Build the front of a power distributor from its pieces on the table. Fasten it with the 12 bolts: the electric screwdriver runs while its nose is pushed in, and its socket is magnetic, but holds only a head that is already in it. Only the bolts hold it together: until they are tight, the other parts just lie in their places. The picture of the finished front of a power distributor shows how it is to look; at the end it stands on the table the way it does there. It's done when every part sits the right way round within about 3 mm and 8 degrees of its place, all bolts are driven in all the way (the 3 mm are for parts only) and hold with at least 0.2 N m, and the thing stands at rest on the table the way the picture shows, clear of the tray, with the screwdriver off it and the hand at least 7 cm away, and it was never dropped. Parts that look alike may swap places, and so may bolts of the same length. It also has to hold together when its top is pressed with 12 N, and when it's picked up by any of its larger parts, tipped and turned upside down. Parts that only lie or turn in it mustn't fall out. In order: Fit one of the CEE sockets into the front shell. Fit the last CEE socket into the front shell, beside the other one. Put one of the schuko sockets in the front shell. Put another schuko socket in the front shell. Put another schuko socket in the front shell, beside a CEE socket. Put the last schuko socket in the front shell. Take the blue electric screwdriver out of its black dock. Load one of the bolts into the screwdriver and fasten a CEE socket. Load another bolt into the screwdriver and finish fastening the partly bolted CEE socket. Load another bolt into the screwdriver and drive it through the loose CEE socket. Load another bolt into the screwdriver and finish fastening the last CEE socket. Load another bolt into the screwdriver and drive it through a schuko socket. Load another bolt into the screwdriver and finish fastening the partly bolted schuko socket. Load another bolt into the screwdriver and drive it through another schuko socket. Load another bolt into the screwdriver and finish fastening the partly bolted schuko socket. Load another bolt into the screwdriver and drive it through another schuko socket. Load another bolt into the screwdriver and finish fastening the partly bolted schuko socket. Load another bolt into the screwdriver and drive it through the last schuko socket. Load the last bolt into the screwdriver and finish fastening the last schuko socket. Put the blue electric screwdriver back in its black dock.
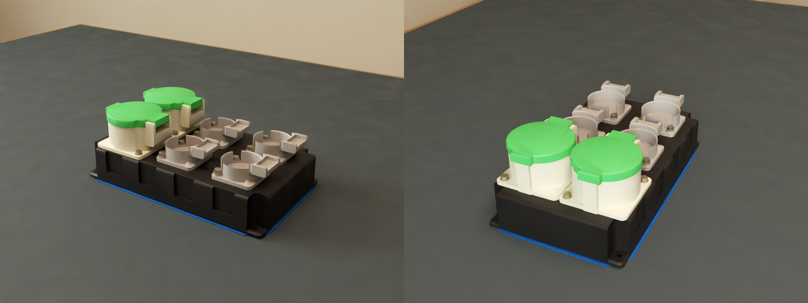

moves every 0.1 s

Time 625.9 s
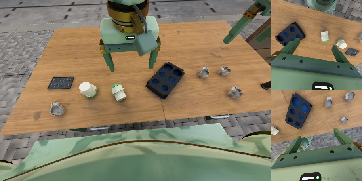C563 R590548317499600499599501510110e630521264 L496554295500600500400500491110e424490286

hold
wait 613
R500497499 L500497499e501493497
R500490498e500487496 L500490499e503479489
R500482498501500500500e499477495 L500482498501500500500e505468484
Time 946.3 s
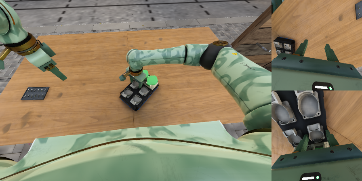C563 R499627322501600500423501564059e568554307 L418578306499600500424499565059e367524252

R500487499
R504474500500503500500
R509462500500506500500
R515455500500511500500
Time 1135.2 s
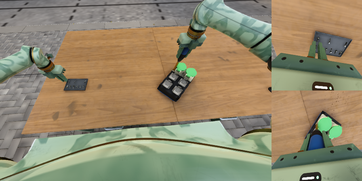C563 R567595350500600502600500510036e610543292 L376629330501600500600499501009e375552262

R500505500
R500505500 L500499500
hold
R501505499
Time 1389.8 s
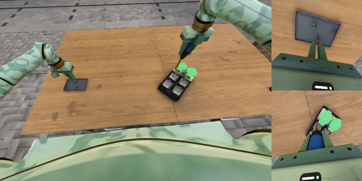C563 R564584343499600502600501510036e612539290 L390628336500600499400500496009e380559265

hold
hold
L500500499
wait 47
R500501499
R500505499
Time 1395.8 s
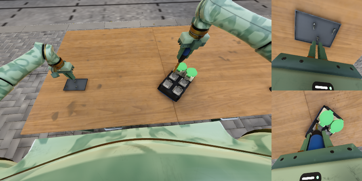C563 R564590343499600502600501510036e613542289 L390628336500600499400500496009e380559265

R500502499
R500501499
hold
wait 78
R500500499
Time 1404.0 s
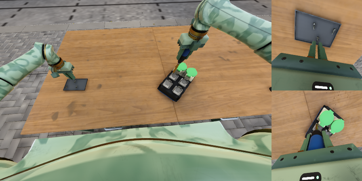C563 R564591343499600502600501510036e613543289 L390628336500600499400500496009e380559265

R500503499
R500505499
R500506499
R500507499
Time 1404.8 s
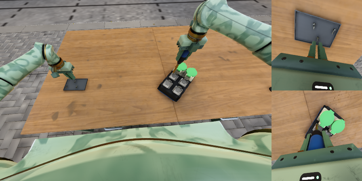C563 R564593343499600502600501510036e613544289 L390629336500600499400500496009e380559265

R500505499
hold
R500505499
hold
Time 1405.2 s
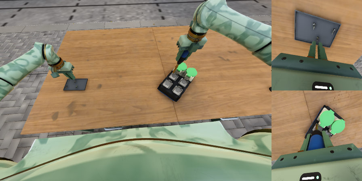C563 R564594343499600502600500510036e613544289 L390628336500600499400500496009e380559265

R500505499
hold
R500505499
hold
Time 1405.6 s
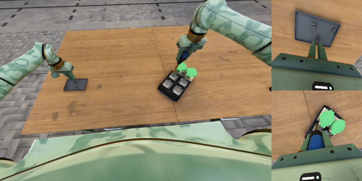C563 R564594343499600502600500510036e613544289 L390628336500600499400500496009e380559265

R500505499
hold
R500505499
hold
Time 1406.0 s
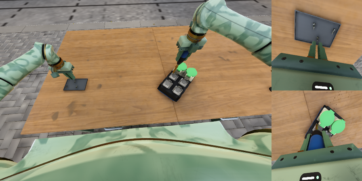C563 R564594343499600502600500510036e613544289 L390628336500600499400500496009e380559265

R500505499
hold
R500505499
hold
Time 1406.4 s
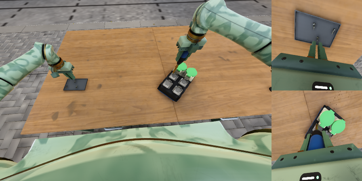C563 R564594343499600502600500510036e613544289 L390628336500600499400500496009e380559265

R500505500
hold
R500505499
R500505499 L500502500
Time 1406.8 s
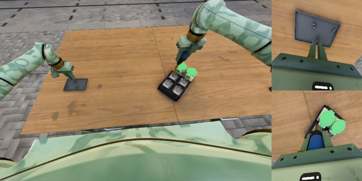C563 R564594343499600502600500510036e612544289 L390628336500600499400500496009e380559265

R500505499 L500505500
L500511501501501500500
R500505499 L500515501
R500505499 L500514500
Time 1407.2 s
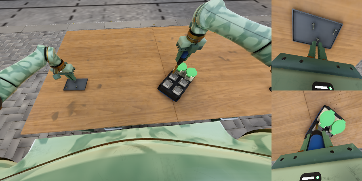C563 R564595343499600502600500510036e613545289 L390633336500600500400500497009e381561265

L499509500
R500505499 L500506500
R499506499 L501505501
hold
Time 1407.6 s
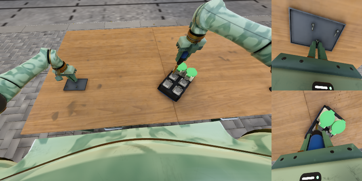C563 R564595343499600502600500510036e613545289 L389636337500600500400500497009e383563266

L500501500
L500500500500500500491
R500506499
hold
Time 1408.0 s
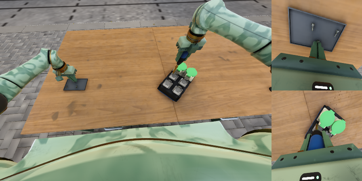C563 R564595343499600502600500510036e612545289 L389636337500600500400500497003e383563266

hold
hold
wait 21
R500505499 L501495500
R500503499 L501489499500501500500
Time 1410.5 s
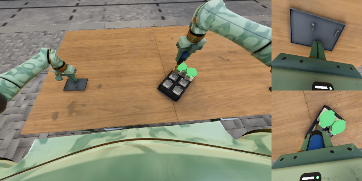C563 R564595343499600502600500510036e612545289 L390635336500600500400500497003e382563265

R500499499 L504481499501507498500
R500493499 L510476500503514496500
R499487498 L517478500505522494500
R497479498 L522485499506529492500
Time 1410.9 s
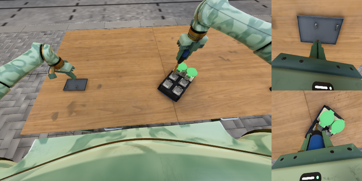C563 R564591343499600502600501510036e612543289 L395626336506600504402505522003e378559262

R493475497 L524492498507533491500
R490477497 L525495498508534491500
R485481497 L527496499508534491500
R481484497 L528496499509535491500
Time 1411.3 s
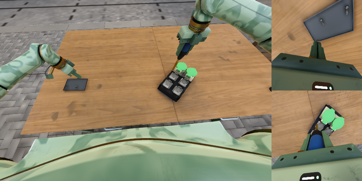C563 R560583342499600502600501510036e611538291 L405624335520598508422511561003e377559261

R476488496 L526497499511534492500
R473491496 L525497498513533493500
R472493496 L525496498515532495500
R472495496 L525495499518531495500
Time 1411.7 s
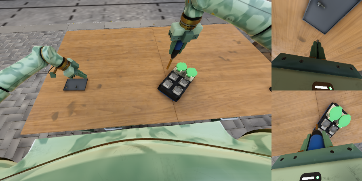C563 R548579341499600502600500510036e605535296 L417622334536593513467500594003e377560259

R472495496 L525496499520530496500
R472493496 L524496499522529496500
R472493496 L524496500523527496500
R472494495 L524496500524527496500
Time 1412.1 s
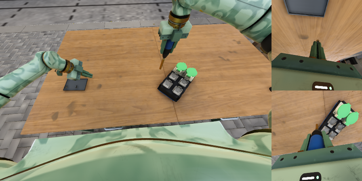C563 R536578339500600501600500510036e598533301 L427621334548585524507470595003e376563255

R472494495500500501500 L524496498525527496500
R471492496 L524496497525527496500
R471493495 L524495497525526496500
R472493495 L526494498525527496500
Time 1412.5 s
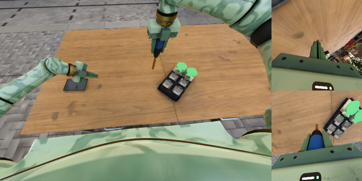C563 R525575338499600501600501510036e589530305 L436620333561573530535442573003e376567251

R473494495 L526493498525527496500
R474494494 L526493496525526497500
R474494494e478498506 L526494495525526497500
R473494494 L526494496525527496500
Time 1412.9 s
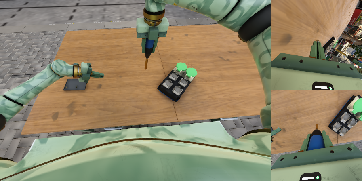C563 R514574335499600501600501510036e580528308 L446618331575560527552420531003e379572252

R473494494 L525494497526526496500
R473494494 L525494496527525497500
R473493494 L524494496529523497500
R473494494 L524494496530521497500
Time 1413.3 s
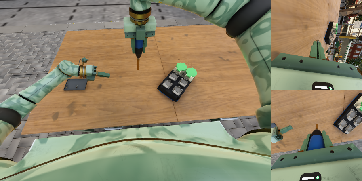C563 R501572333499600501600501510036e570526310 L457616330587546517549417472003e385577255

R473494495 L524494497531519496500
R472494495 L523494498532517496500
R473495495 L524495497533514495500
R474496495e476500500 L525494496535512494500
